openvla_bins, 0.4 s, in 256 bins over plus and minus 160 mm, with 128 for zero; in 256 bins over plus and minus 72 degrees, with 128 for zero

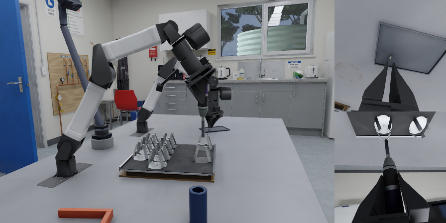R 111 -37 839, 58 80 16, -4 -16 99, 33. L 238 81 1376, 4 100 7, 96 -6 28, 10. Camera 344, -3 -99 -16

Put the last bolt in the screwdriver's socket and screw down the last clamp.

128 128 128 128 128 128 78 126 134 130 128 128 129 35
